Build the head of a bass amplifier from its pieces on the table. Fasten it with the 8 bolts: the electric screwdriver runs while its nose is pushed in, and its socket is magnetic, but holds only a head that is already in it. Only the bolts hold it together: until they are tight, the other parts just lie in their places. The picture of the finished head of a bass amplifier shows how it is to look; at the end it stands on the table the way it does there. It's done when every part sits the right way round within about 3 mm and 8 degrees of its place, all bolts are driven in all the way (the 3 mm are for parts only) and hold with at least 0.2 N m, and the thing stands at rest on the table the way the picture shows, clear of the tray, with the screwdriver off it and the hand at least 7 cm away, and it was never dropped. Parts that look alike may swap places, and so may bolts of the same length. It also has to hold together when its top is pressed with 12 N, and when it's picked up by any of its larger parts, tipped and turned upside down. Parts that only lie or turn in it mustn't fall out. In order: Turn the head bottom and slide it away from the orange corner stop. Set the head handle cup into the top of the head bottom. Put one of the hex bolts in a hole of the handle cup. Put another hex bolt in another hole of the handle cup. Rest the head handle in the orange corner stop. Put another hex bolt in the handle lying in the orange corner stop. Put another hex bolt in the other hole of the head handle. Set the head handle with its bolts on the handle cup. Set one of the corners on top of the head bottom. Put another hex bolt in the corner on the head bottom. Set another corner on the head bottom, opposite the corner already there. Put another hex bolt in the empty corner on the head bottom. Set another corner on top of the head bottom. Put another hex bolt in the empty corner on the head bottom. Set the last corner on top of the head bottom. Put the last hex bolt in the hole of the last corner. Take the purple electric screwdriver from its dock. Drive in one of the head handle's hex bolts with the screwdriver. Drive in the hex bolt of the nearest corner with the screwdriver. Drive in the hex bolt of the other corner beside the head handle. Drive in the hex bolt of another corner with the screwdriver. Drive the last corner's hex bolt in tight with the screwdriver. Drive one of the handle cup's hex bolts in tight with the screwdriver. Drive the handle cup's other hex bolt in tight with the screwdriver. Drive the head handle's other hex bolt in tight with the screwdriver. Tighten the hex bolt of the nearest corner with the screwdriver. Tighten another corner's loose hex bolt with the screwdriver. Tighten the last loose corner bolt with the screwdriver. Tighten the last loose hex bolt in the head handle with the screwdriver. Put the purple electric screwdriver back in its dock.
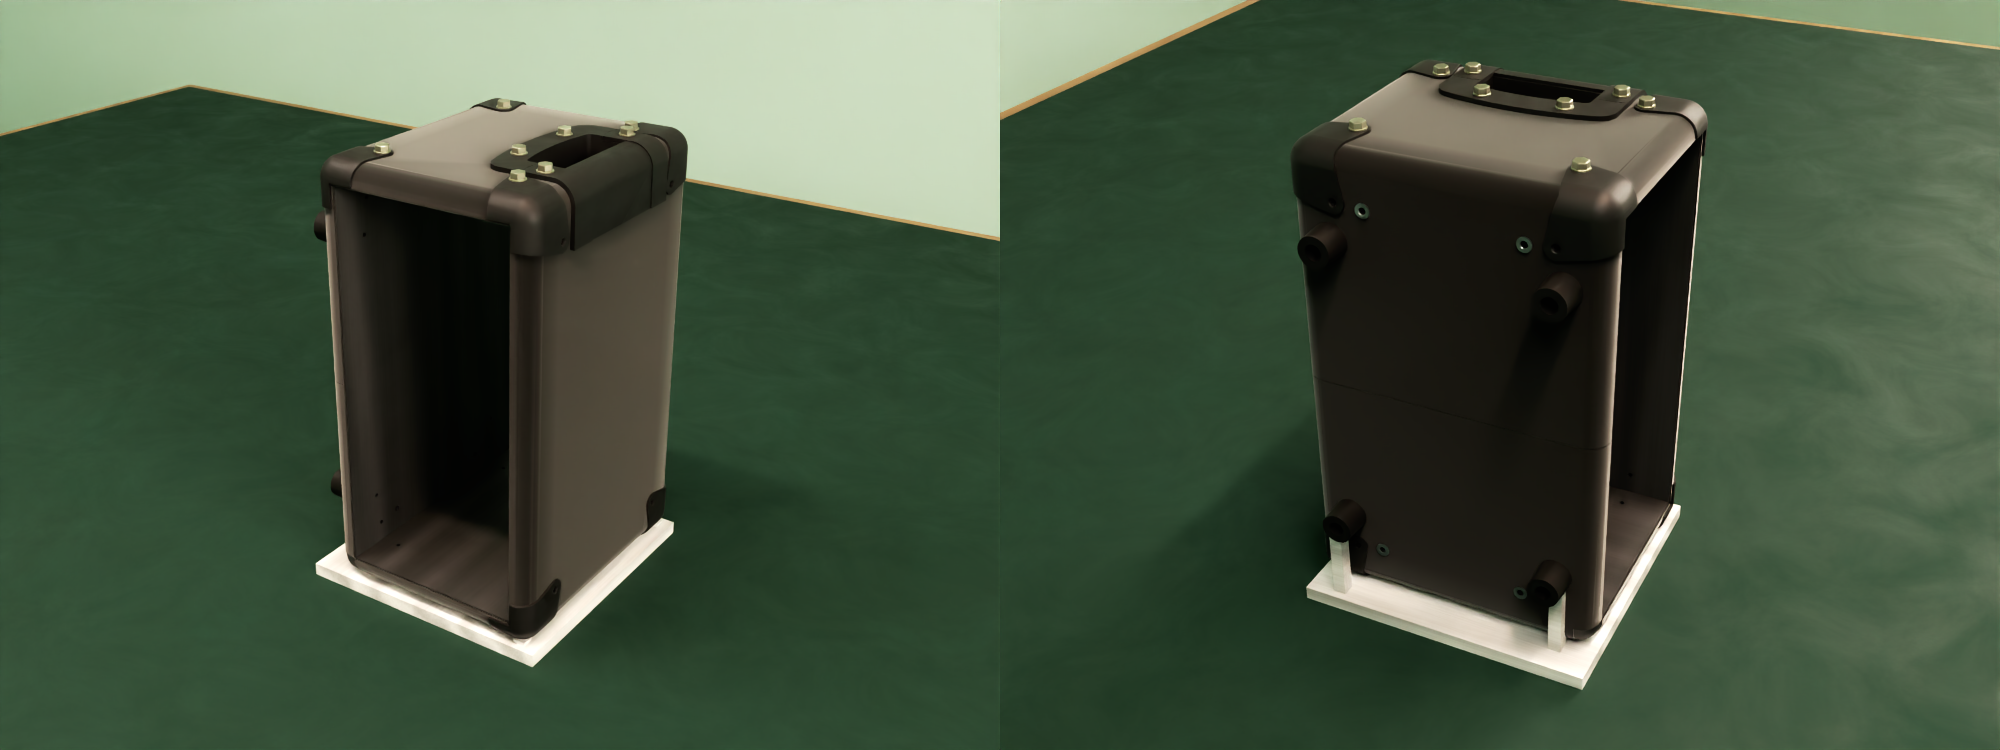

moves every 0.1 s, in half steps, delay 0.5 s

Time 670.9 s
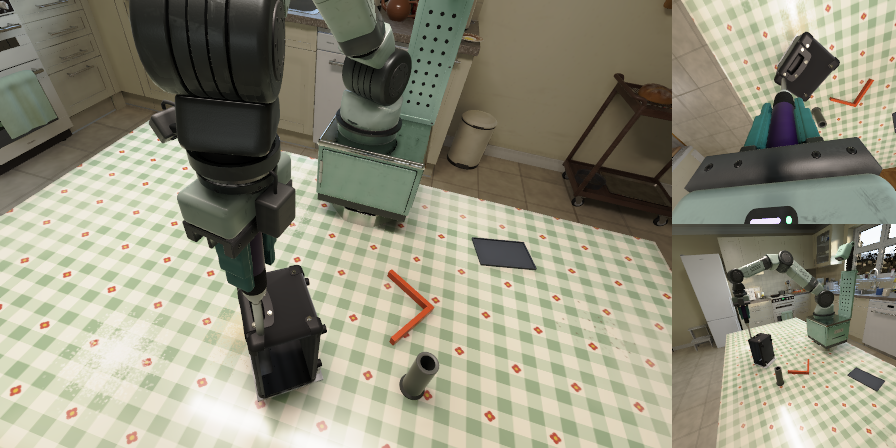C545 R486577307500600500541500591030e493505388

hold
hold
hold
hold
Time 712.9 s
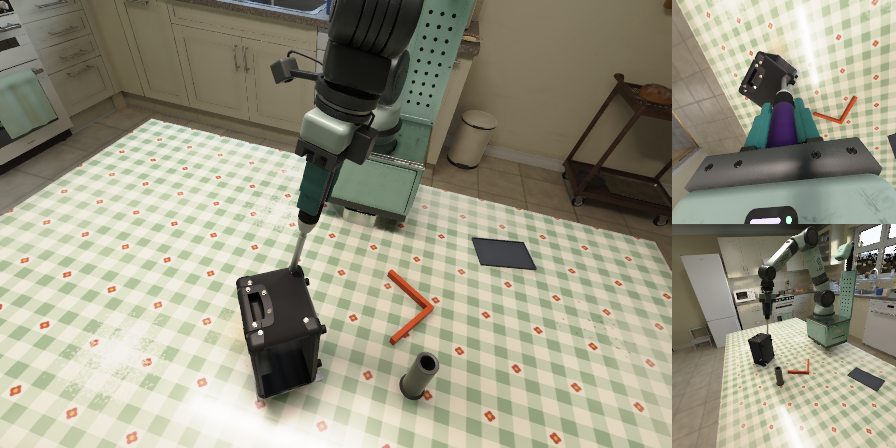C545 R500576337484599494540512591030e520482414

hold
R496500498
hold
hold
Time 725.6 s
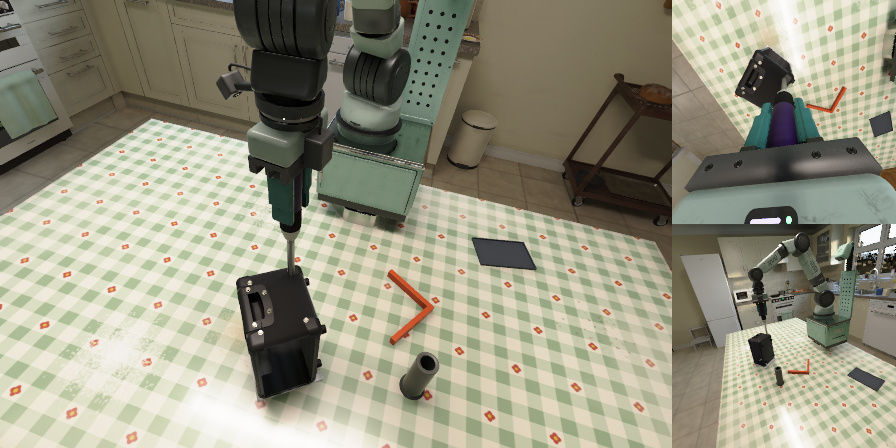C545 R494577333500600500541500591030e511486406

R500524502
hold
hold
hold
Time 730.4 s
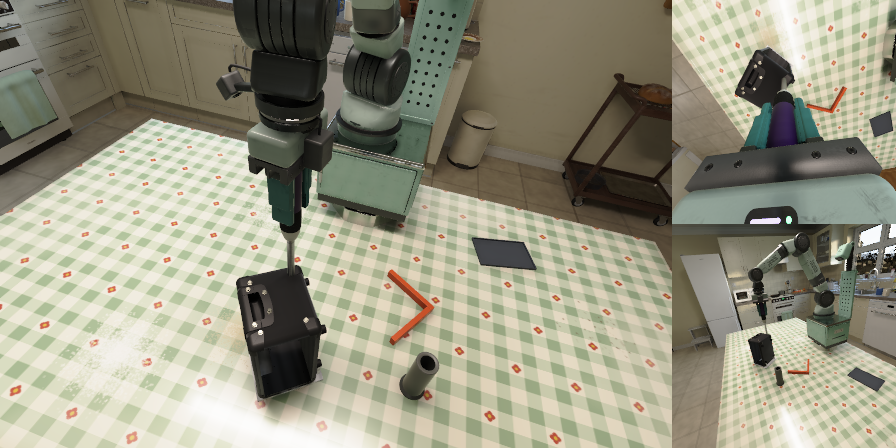C545 R494578333500600500541500591030e511486406

hold
hold
hold
hold
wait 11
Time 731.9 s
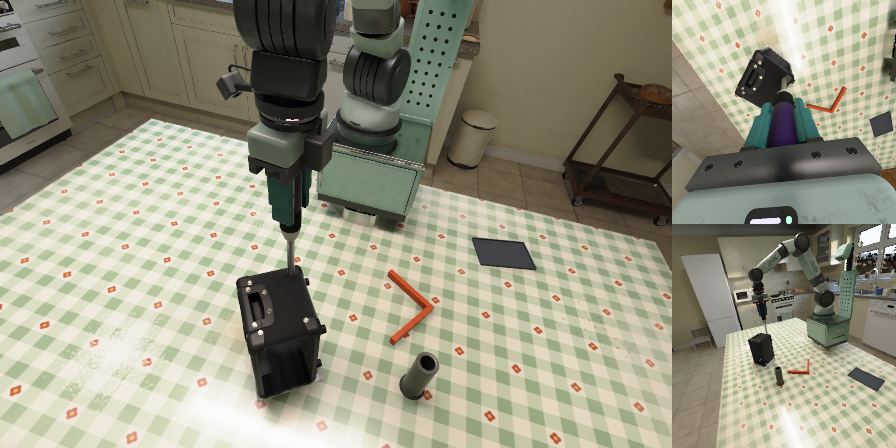C545 R494578333500600500541500591030e511486406

hold
hold
hold
R502514502
R502502502
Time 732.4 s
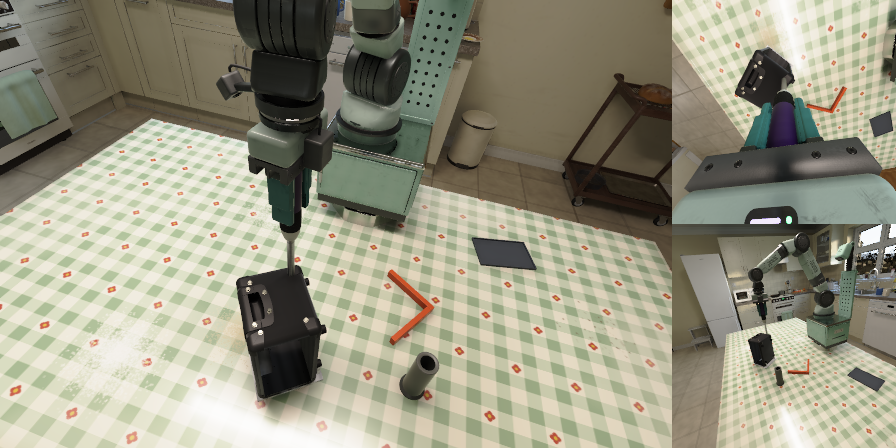C545 R494578333500600500541500591030e511486406

R502498502
R502500502500500500500
R505502511494500501500
R507504521485500504500
R508506531477500507500
R509508537471500508500
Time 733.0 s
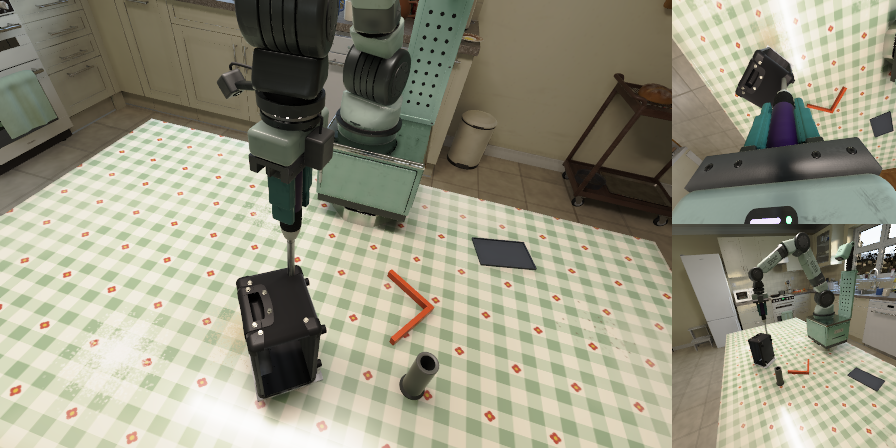C545 R494577333500600500541500591030e511486407

R509508539469500508500
R511510538468500510500
R510514536470500510500
R508516533473500509500
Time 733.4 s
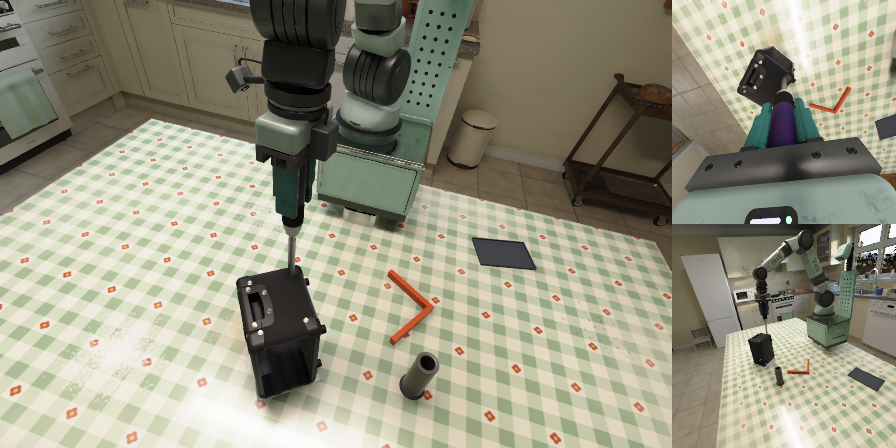C545 R495577336497600491541509591030e513484411

R507514527479500505500
R505512521485500506500
R502506512
R501500506
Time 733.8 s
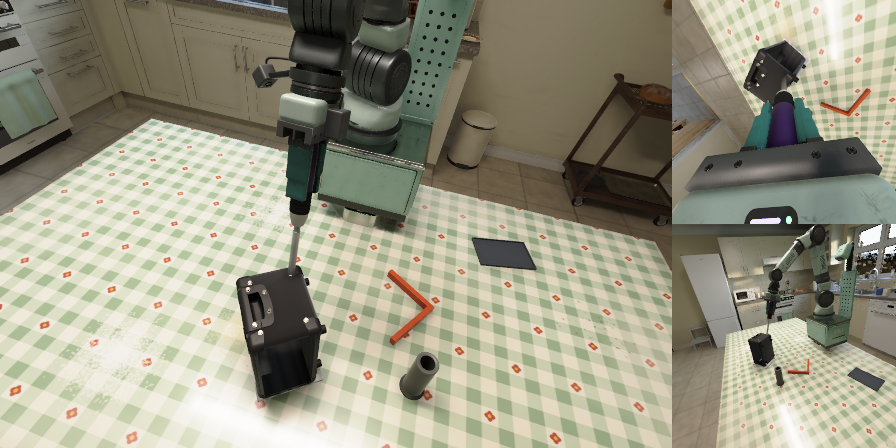C545 R497579345491594467539533586030e523478427

R500494502
R500490500
R498480498
R498474498
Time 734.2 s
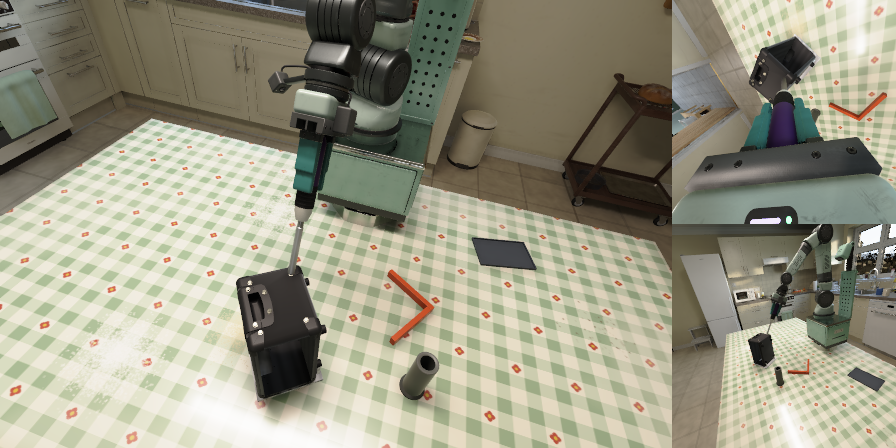C545 R499581350487587453537549579030e529477435

R496478487504500499500
R491484475513500496500
R481486457521500493500
R473484444529500492500
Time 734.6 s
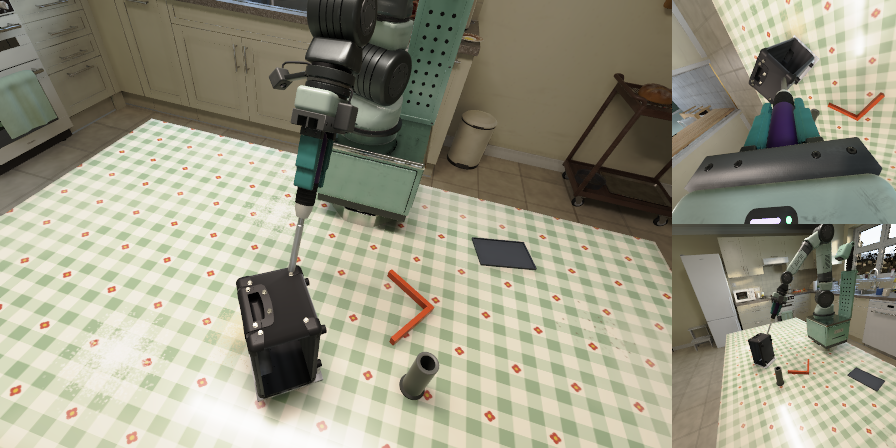C545 R499580351487588454537547580030e530477436

R472484436533500492500
R470486432534502490500
R470488434532502490500
R472490436529500492500
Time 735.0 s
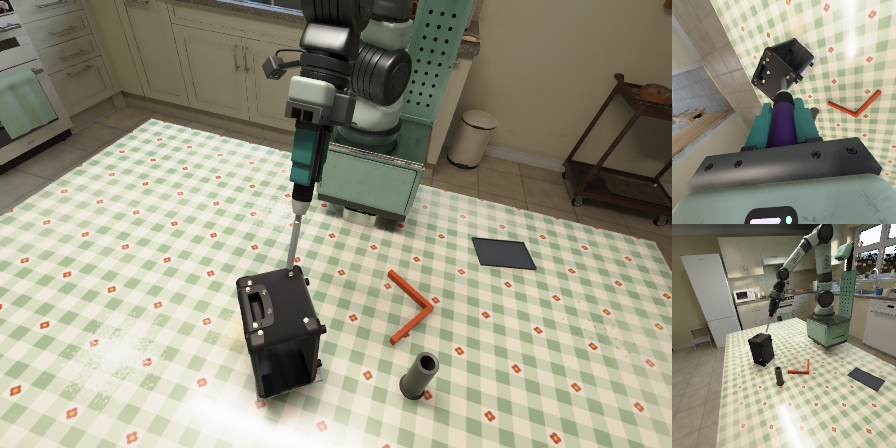C545 R497575347489591460539541583030e530477435

R476494449523500493500
R484498466515500496500
R492498483506500499500
hold
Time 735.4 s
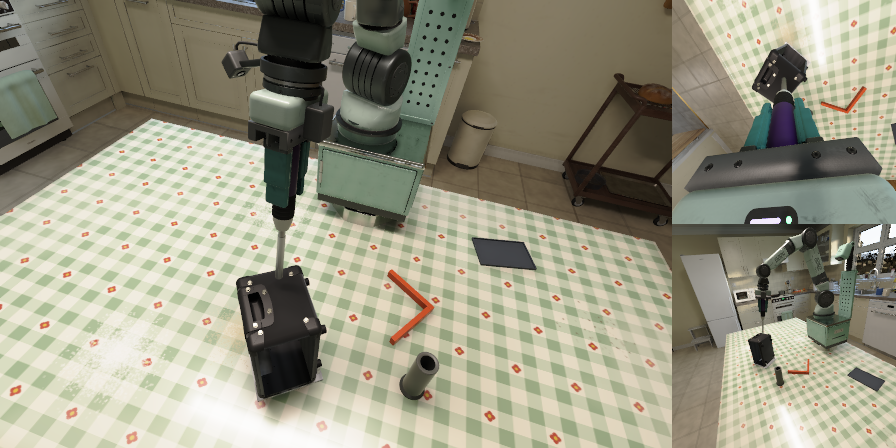C545 R491572333495599485541516590029e516481417

R498498498
hold
R500498500
hold
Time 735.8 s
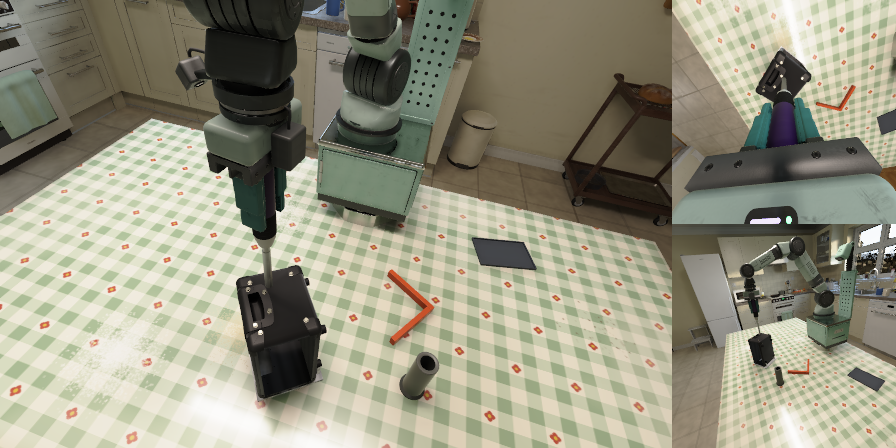C545 R487572324500600500542500591030e506490401

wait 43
R496506499
R492516501
R490516501
R494508501
hold
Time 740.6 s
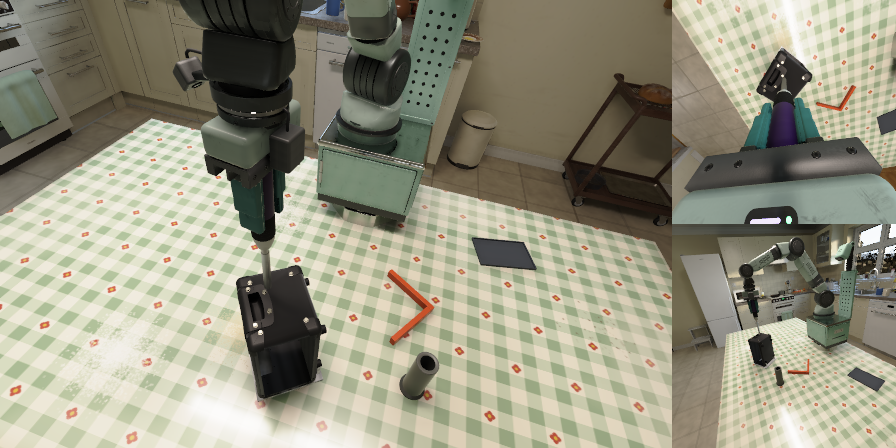C545 R487571323500600500542500591030e506491400

hold
hold
hold
hold
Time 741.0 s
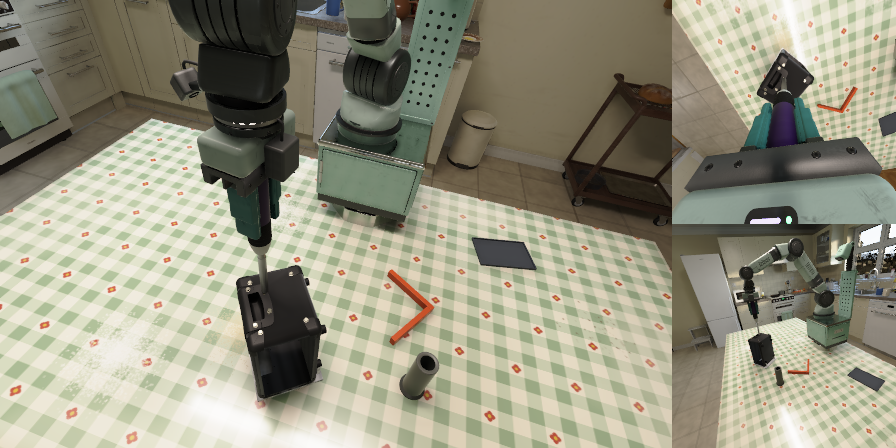C545 R485574323500600500542500591030e505491399

R500504500
R500508500
R500510500
R500512500
R500508498
hold
R501508496
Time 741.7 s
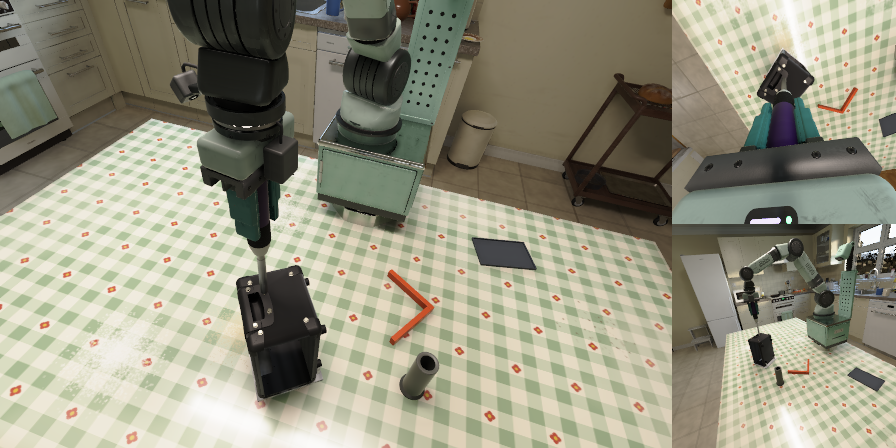C545 R485575324500600500542500591030e505491399

hold
hold
R500508498
hold
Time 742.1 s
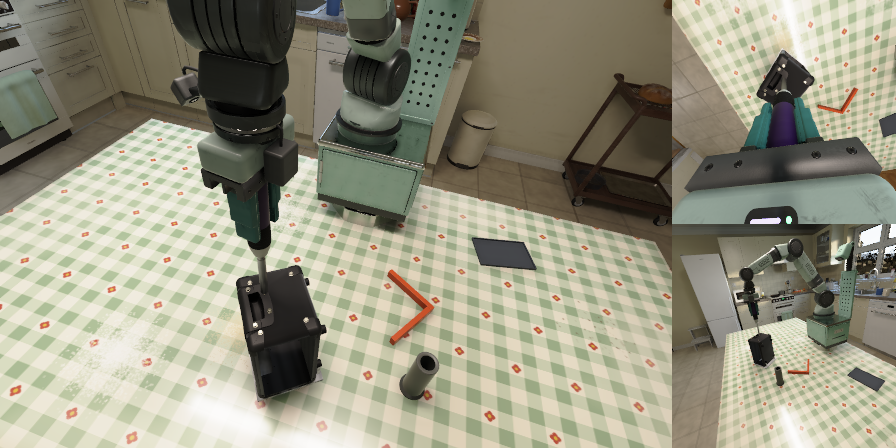C545 R485575323500600501542500591030e505492399

hold
hold
hold
hold
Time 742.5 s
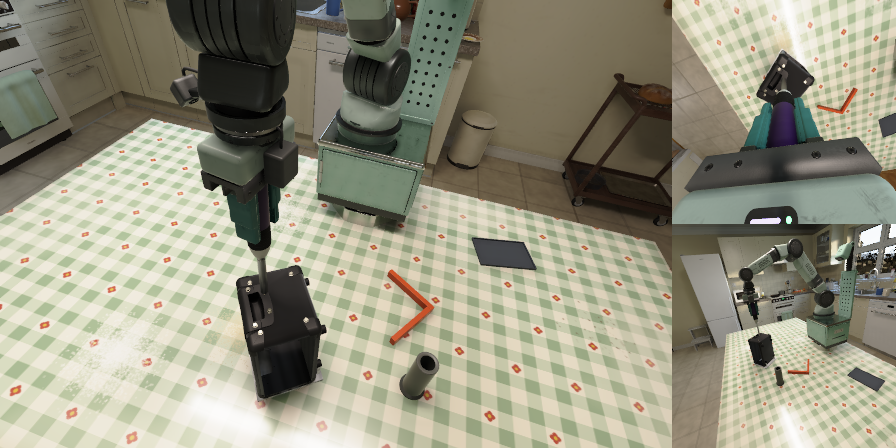C545 R485576323500600501542499591030e505492398

hold
hold
hold
hold
hold
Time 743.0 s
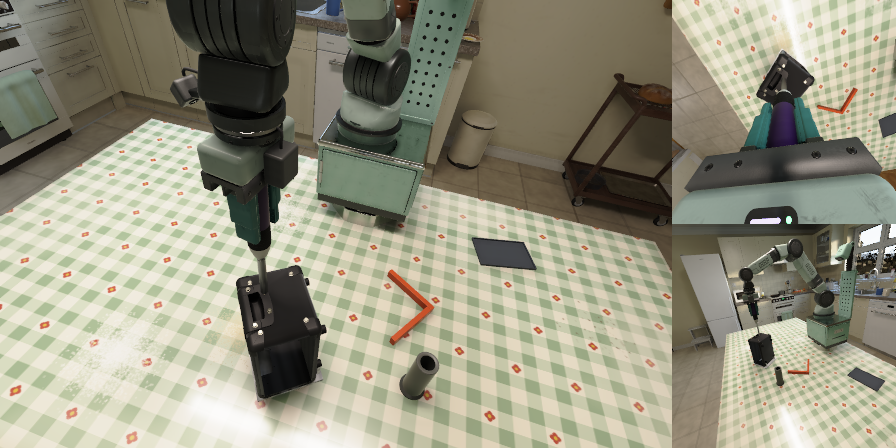C545 R485576323500600501542499591030e505492398

hold
hold
hold
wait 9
R500508498
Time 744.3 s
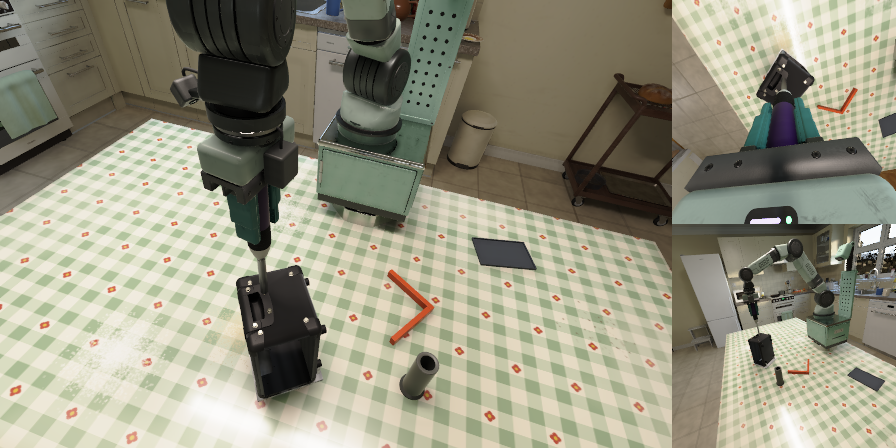C545 R485576323500600501542499591030e505492398

hold
R499510496
R498508498
R498508498
R501508496
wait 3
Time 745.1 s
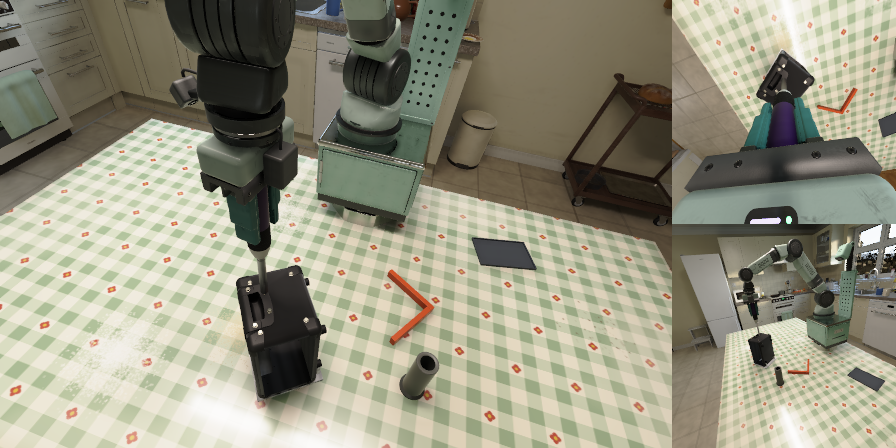C545 R485576323500600502542499591030e504492398

hold
hold
hold
hold
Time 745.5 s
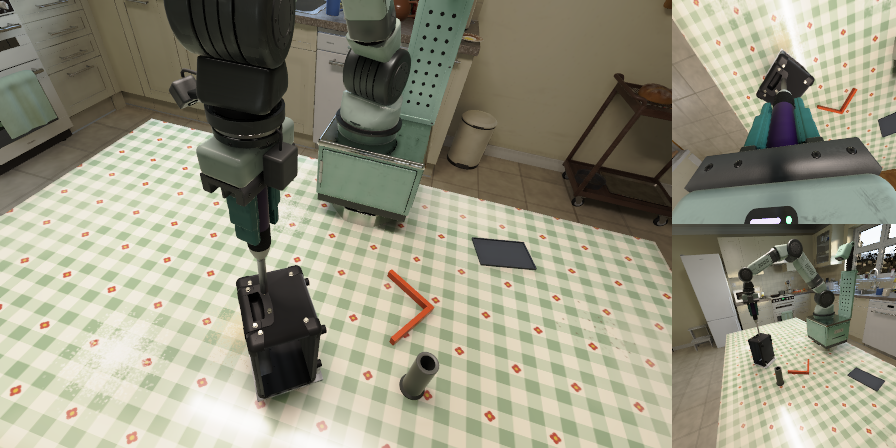C545 R485576323500600502542498591030e504493397

hold
hold
hold
hold
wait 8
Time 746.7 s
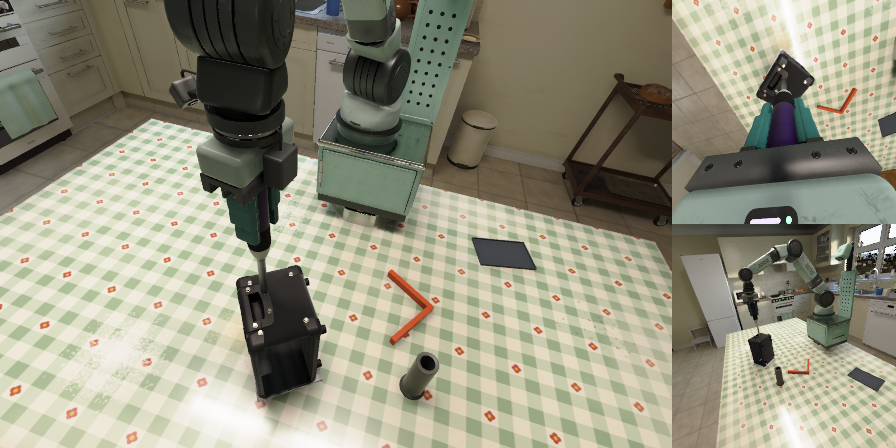C545 R485576323500600502542498591030e504493397

hold
R500500498
R501486496
R505478495
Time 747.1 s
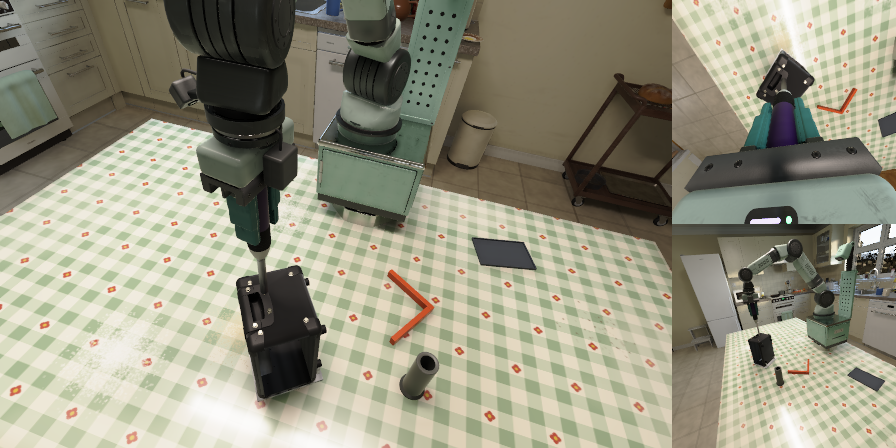C545 R485576323500600502542498591030e504493397

R508476497494500499500
R508480499
hold
hold
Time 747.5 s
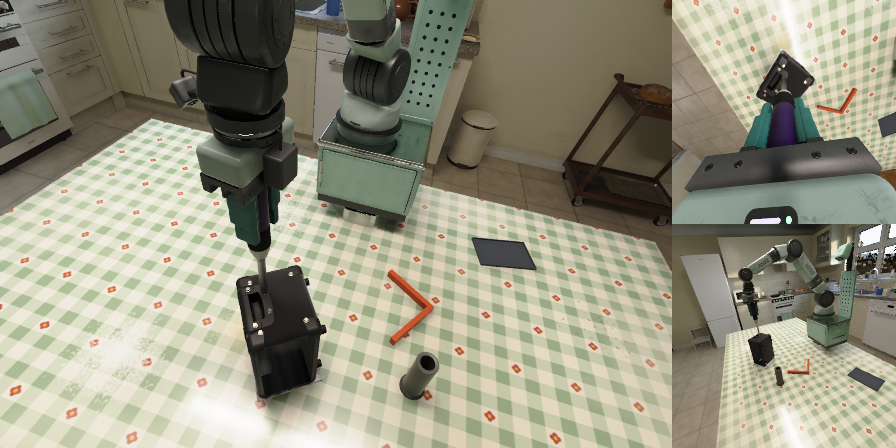C545 R485576323500600502542499591030e505492398

hold
hold
hold
hold
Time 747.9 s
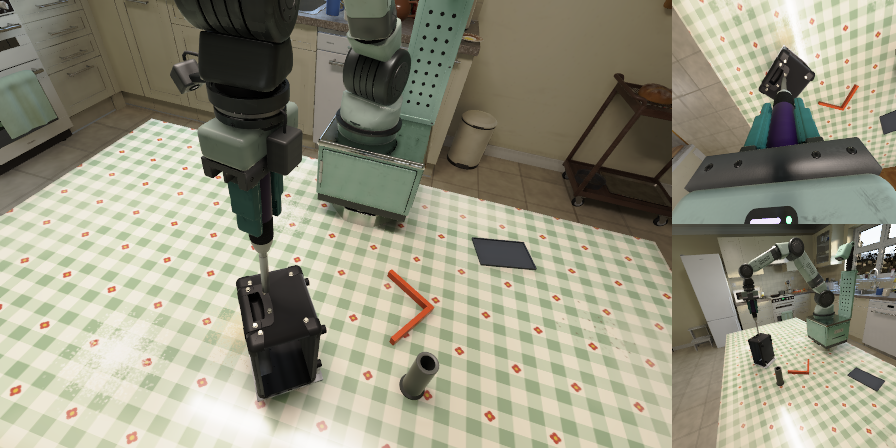C545 R486571322500600499542501591030e506491400

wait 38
R501498506496498501500
R502498516490498503500
R505500527482500502500
R507502537475500503500
R505502537477500505500
R504500529483500504500
R502498516490500501500
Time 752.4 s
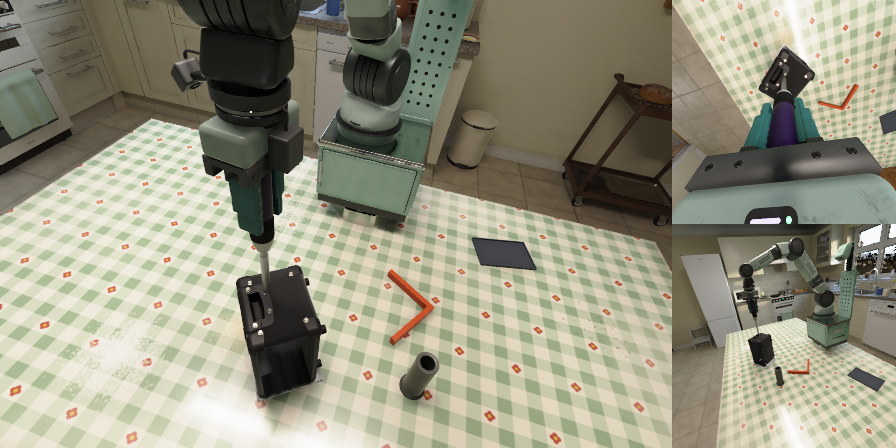C545 R487571323500600497541502591030e506490401

R501498506
hold
hold
hold
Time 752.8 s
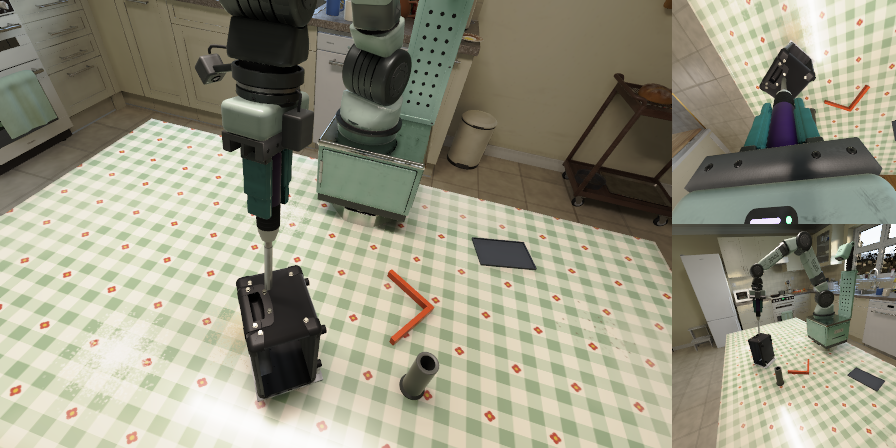C545 R488572329497598482541518590030e511484413

hold
hold
hold
hold
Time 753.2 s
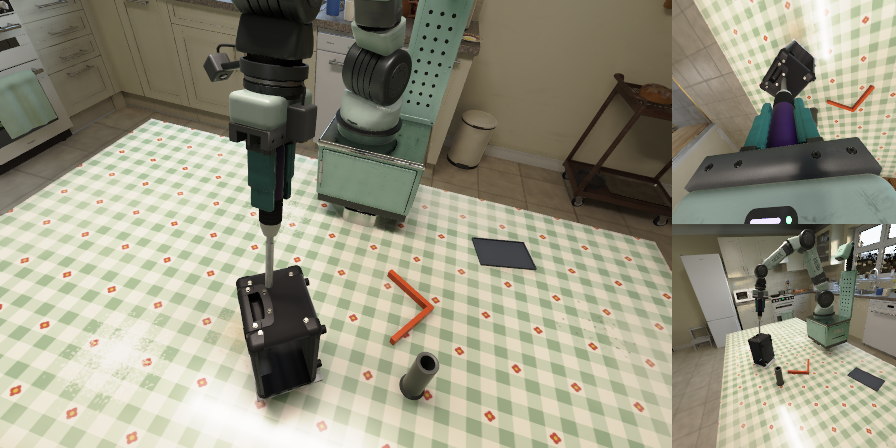C545 R488572332497597477540522589030e513482416

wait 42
R498500502
R494510501
R490520503
R490518501
R494508499
hold
hold
hold
hold
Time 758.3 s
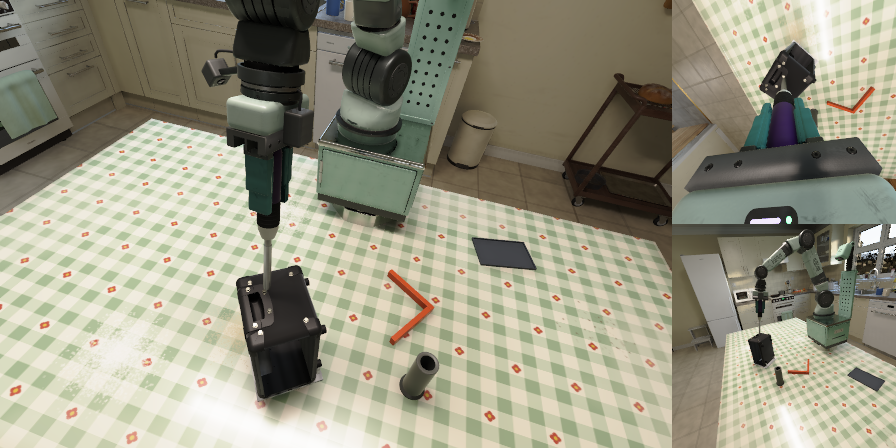C545 R487574332497597478540522589030e512483415

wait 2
R500500500
hold
R499500494506500499500
R497496477518500498500
R495494463527500495500
R493498459529500496500
R494500465525500497500
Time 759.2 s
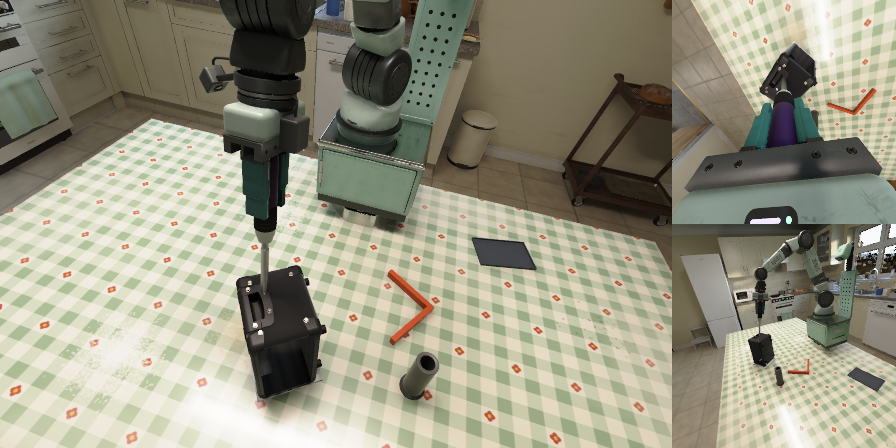C545 R486576332497597478540522589030e511483415

hold
R499502496
R500502498498500500500
R500502498
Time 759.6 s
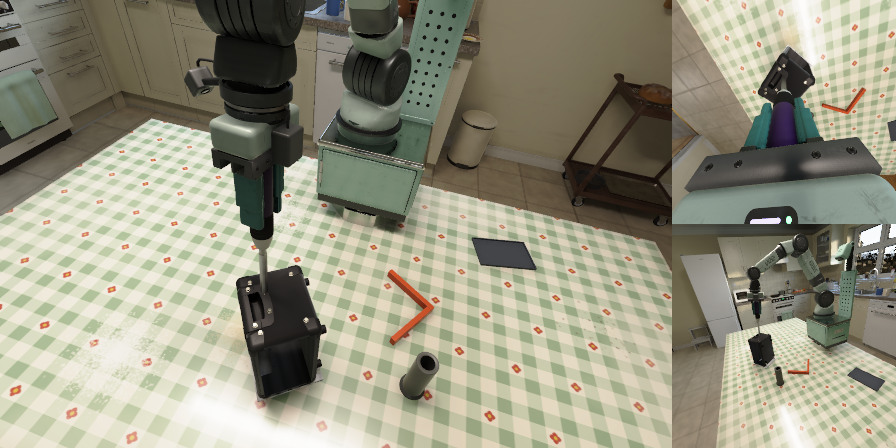C545 R485575326499600492541507591030e508487407

hold
hold
hold
hold
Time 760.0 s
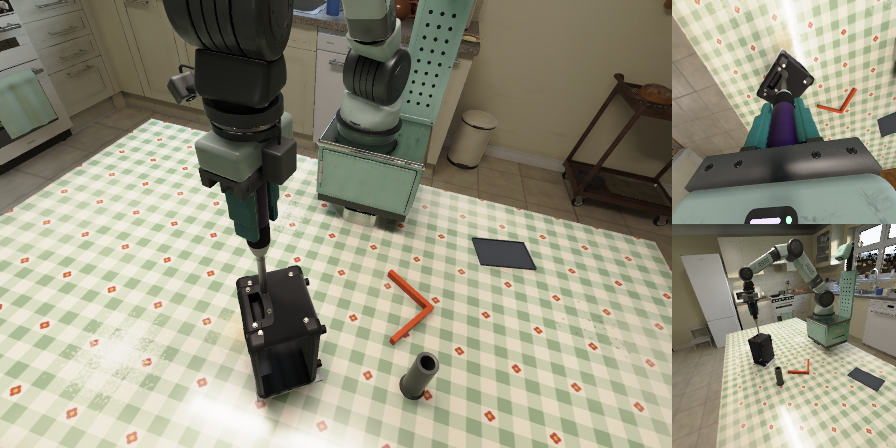C545 R485575323500600501541499591030e505492398

R500504498
R501506496
R499506496
R499506496
